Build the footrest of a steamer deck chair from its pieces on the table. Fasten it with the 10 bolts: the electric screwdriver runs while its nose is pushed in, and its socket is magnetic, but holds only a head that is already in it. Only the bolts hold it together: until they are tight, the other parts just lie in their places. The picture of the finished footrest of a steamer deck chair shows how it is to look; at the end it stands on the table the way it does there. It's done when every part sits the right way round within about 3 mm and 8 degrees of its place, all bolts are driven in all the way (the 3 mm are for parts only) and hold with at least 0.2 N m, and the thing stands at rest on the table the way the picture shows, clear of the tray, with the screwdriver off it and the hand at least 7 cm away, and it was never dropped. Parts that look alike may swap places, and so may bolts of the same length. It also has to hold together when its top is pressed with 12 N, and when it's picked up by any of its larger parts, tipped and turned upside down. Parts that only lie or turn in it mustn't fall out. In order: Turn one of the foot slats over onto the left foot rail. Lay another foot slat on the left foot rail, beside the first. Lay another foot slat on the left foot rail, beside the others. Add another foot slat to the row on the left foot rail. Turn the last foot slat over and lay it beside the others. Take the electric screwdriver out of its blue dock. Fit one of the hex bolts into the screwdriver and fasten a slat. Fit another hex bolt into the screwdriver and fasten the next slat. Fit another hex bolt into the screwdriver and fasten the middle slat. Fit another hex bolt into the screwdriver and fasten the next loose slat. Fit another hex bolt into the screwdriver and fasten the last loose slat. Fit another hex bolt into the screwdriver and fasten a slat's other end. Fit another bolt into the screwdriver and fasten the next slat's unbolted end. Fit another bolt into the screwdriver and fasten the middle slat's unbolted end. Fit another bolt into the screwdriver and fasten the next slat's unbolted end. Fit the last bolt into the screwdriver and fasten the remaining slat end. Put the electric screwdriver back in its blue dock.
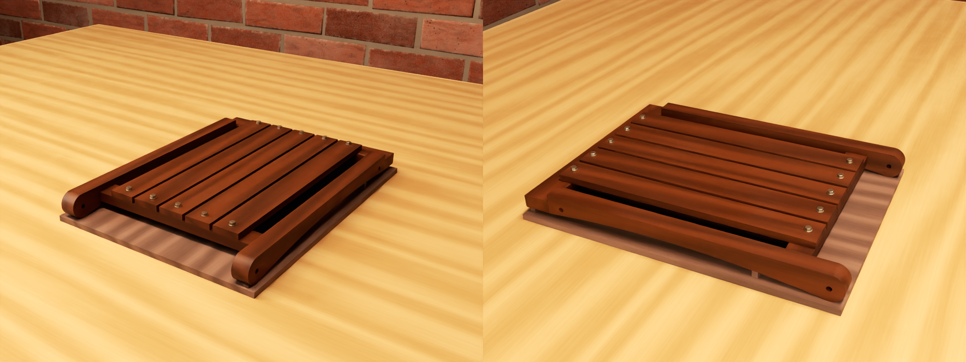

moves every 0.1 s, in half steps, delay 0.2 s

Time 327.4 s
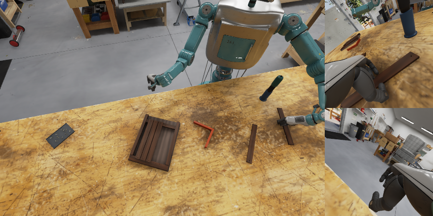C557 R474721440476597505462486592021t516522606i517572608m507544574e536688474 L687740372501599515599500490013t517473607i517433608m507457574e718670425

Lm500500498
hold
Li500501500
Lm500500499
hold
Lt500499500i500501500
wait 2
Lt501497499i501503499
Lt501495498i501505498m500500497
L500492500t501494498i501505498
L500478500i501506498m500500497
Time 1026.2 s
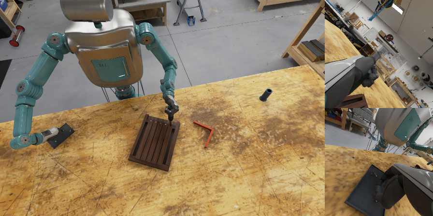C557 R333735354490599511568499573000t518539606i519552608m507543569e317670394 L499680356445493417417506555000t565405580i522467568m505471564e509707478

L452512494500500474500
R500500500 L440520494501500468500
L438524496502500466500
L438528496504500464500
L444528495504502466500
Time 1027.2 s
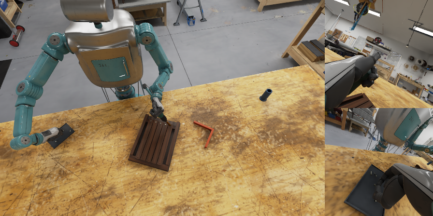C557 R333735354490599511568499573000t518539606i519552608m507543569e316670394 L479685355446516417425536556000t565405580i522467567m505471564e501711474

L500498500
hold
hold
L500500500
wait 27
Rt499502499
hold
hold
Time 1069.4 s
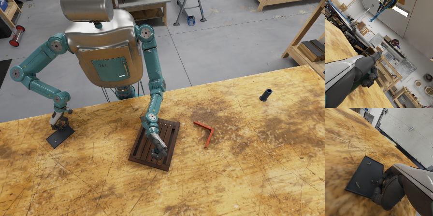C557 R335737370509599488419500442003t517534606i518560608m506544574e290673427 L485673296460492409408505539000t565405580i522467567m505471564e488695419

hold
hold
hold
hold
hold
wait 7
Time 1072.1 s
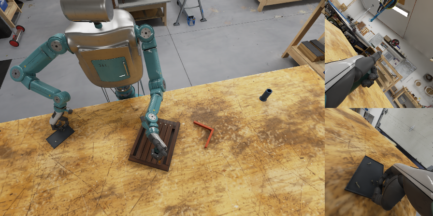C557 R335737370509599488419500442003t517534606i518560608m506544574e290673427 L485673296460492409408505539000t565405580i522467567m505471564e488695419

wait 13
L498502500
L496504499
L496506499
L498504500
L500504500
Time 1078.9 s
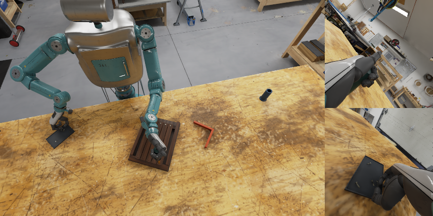C557 R335737370509599488419500442003t517534606i518560608m506544574e290673427 L484675296460492409408505540000t565405580i522467567m505471564e487696419

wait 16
L500498500
L502498500
hold
hold
hold
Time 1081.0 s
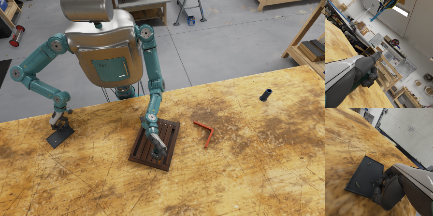C557 R335737370509599488419500442003t517534606i518560608m506544574e290673427 L485674296460492409408504540000t565405580i522467567m505471564e487696419

L498502500
L498504500
L500506500
L500504500
L500504500
hold
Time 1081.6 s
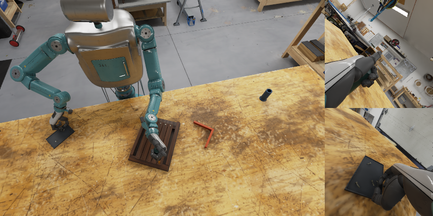C557 R335737370509599488419500442003t517534606i518560608m506544574e290673427 L484676296460493409408505539000t565405580i522467567m505471564e487696419

hold
L498500500
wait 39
L500502500
L500508500
L500512500
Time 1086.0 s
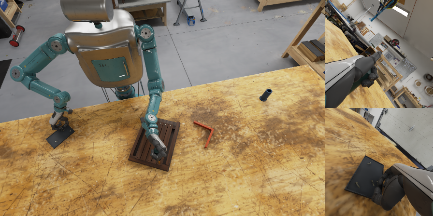C557 R335737370509599488419500442003t517534606i518560608m506544574e290673427 L484676296460493409408505540000t565405580i522467567m505471564e486696420

L500514500
L500514500
L500518500
L500516498
hold
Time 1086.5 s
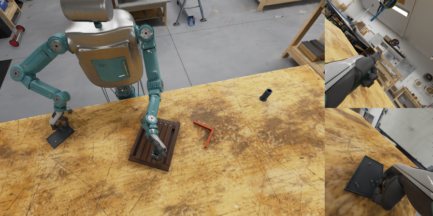C557 R335737370509599488419500442003t517534606i518560608m506544574e290673427 L484678296460493409408505540000t565405580i522467567m505471564e485697420

hold
hold
hold
L504512503
hold
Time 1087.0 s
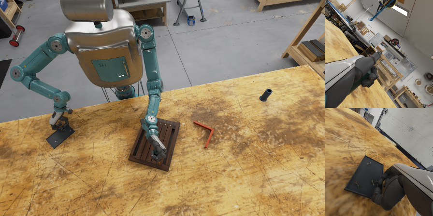C557 R335737370509599488419500442003t517534606i518560608m506544574e290673427 L484679296460494409408505540000t565405580i522467567m505471564e485696420

L504512503
hold
L502514500
hold
hold
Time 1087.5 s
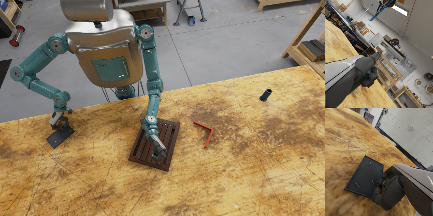C557 R335737370509599488419500442003t517534606i518560608m506544574e290673427 L484679296460494409408505540000t565405580i522467567m505471564e485696420

L504512503
hold
hold
hold
L504512503
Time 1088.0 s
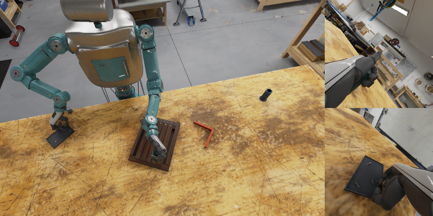C557 R335737370509599488419500442003t517534606i518560608m506544574e290673427 L484679296460494409408505540000t565405580i522467567m505471564e485696420

hold
hold
L502514502
hold
hold
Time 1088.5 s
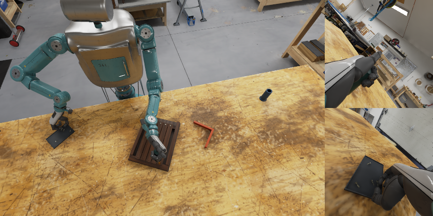C557 R335737370509599488419500442003t517534606i518560608m506544574e290673427 L484680296460494409408505540000t565405580i522467567m505471564e484697420

hold
hold
hold
hold
hold
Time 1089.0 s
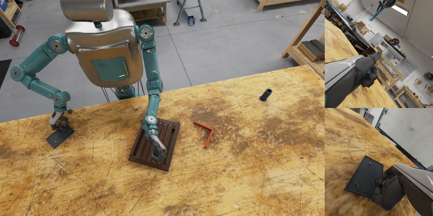C557 R335737370509599488419500442003t517534606i518560608m506544574e290673427 L484680296460494409408505540000t565405580i522467567m505471564e484697420

hold
hold
hold
L502512502
hold
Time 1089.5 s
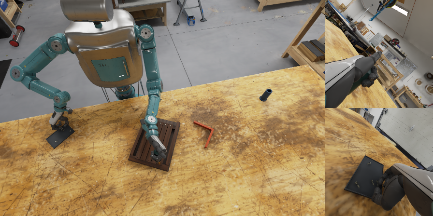C557 R335737370509599488419500442003t517534606i518560608m506544574e290673427 L484680296460494409408505540000t565405580i522467567m505471564e484697420

L502512502
hold
L502514502
hold
hold
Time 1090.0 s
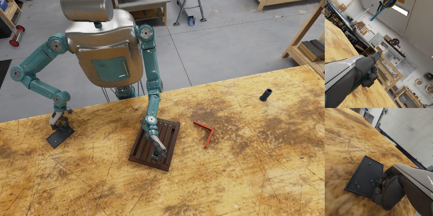C557 R335737370509599488419500442003t517534606i518560608m506544574e290673427 L484680296460494409408505540000t565405580i522467567m505471564e484697420

hold
L504512503
hold
hold
hold
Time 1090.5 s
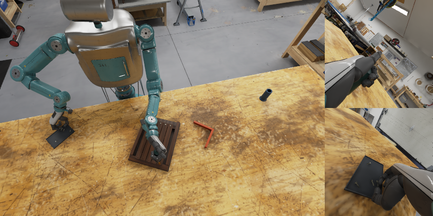C557 R335737370509599488419500442003t517534606i518560608m506544574e290673427 L484680296460494408408505539000t565405580i522467568m505471565e484697420

hold
hold
hold
L502508502
L502498502
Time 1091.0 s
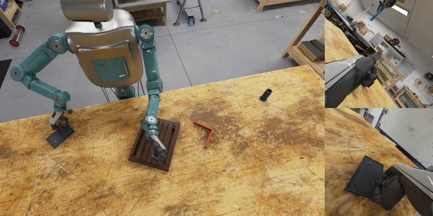C557 R335737370509599488419500442003t517534606i518560608m506544574e290673427 L484680296460494409408505540000t565405580i522467568m505471564e484697420

L488498502499500496500
L464508500499500480500
L444516497501500468500
L436520496502500466500
L438524498502500466500e476500498
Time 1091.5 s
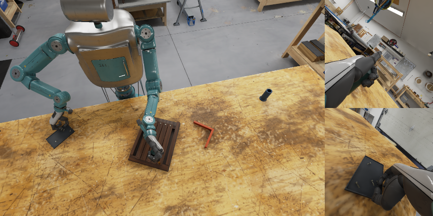C557 R335737370509599488419500442003t517534606i518560608m506544574e290673427 L477681296460500409410517540000t565405580i522467567m505471564e481697419

L441528498504500464500
L454520498503500472500
L472504499500500486500
L488492500
L496490499
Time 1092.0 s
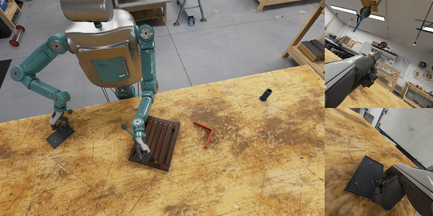C557 R335737370509599488419500442003t517534606i518560608m506544574e290673427 L465686295461512409417539540000t565405580i522467567m505471564e476697419

hold
hold
hold
hold
hold
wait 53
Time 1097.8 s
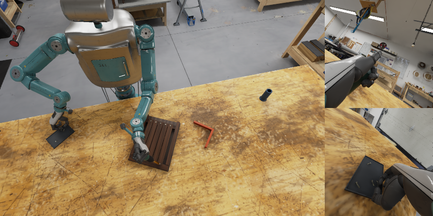C557 R335737370509599488419500442003t517534606i518560608m506544574e290673427 L464684295461511409417539540000t565405580i522467567m505471564e476696418

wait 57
R500498500 L498496500
R500492500 L498490500
R500484498500498500500 L491480503502502500500e504500499
R505476495502494498500 L481466505501504506500
R508474491503490496500 L468452509502508511500e511496496
R510478487503486496500 L455442513503510517500e513492494
R510484487501486496500 L446438518503514521500
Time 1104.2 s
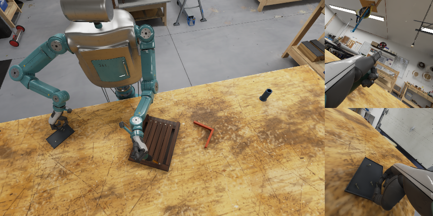C557 R336733369510599489421502439003t517534606i518560608m506544574e290670426 L461679296459509409416535542000t565405580i522467567m505471564e477696418

R505492495498494500500 L438436518502516523500e497492491
R497502504495504505500 L434436520502516523500
R490512511492512509500 L434436518502516523500e495484483
R488518514492514509500 L438438518502514523500e504478478
R490524513495512507500 L447444516503512521500e503478480
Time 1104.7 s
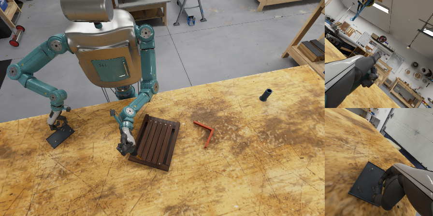C557 R337731368510599488423500436003t517534606i518560608m506544574e290671426 L446662301446501416417517553000t565405580i522467567m505471564e475694416

R492524509 L458456511502510514500e503478482
R497520504500504502500 L472470508500508510500e506482487
R500512502 L485484504501504504500
R500506500 L496492501e507494495
L498496502
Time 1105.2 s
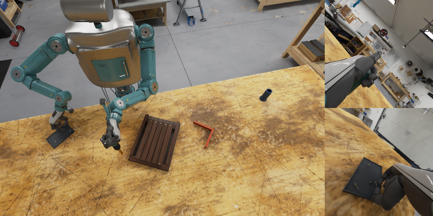C557 R335737370504599485419495442003t517534606i518560608m506544574e291674427 L434651304439493421420504560000t565405580i522467567m505471564e476689412

hold
hold
L500500500502500500500
hold
L500498500
hold
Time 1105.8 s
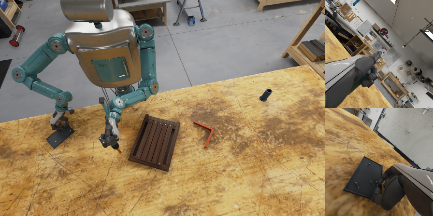C557 R335737370504599485419495442003t517534606i518560608m506544574e291674427 L434650304439493421421504561000t565405580i522467567m505471564e476689412

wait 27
R500500498
R503500494
R506500491
R506500491
R504502490
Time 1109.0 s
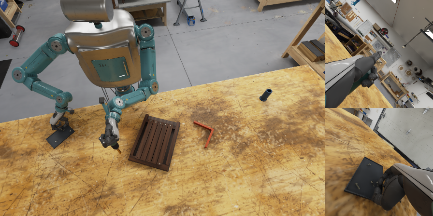C557 R335737369504599485419495442003t517534606i518560608m506544574e292675426 L434650304439493421421504561000t565405580i522467567m505471564e476689412

R504502488
R504502490
R503504494
R500506498
R500508500
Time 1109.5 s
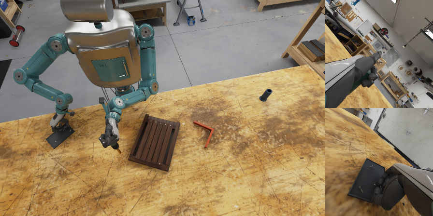C557 R336738366504599485419495442003t517534606i518560608m506544574e293677425 L434650304439493421421504561000t565405580i522467567m505471564e476689412

R500506502
hold
hold
hold
hold
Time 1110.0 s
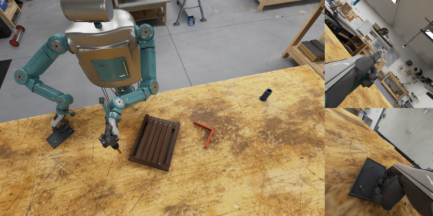C557 R336739366504599485419495442003t517534606i518560608m506544574e294677425 L434650304439493421421504561000t565405580i522467567m505471564e476689412

hold
R500502500
hold
R500504500
Rt500501500i500498500
Rt500504500i500495500
Ri500495500
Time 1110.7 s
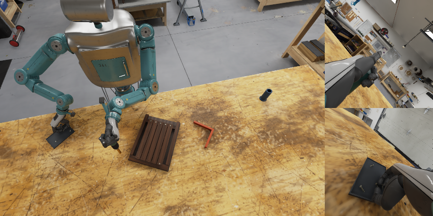C557 R336739366504599485419495442002t517534606i518560608m506544574e294677425 L434650305439493421421504561000t565405580i522467567m505471564e476689412

Rt500504500i501494499
R500502500i501495499
hold
Rt500502500
Rt500499500
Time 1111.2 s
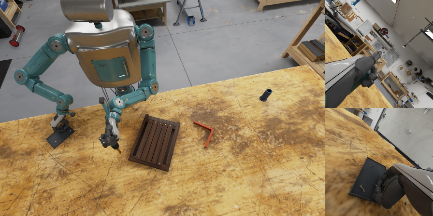C557 R336739366504599485419495442000t518539606i519552608m506544574e294677425 L434650304439493421421504561000t565405580i522467567m505471564e476689412

R500502502t500501499i500497499m500500498
Rm500500497
R500502502500498500500t500502499i500497498m500500497
Rm500500497
Rm500500497
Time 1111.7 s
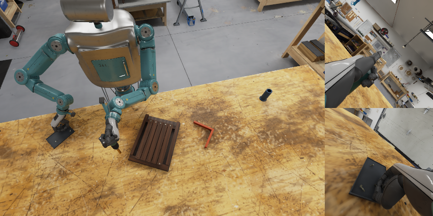C557 R336739367504599485419495442000t518539606i519552608m506544571e294677425 L434650304439493421421504561000t565405580i522467567m505471564e476689412

Rm500500497e514544537
R500500500m500500497
R496494501
R498484498t500501500i500498499m500500499
R500478500m500500501
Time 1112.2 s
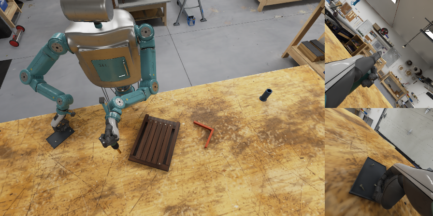C557 R336739367505599485419495441000t518539606i519552608m506544567e295682430 L434650305439493421421504561000t565405580i522467567m505471564e476689412

R500478500
R500486500m500500502
hold
hold
R500500500m500500501
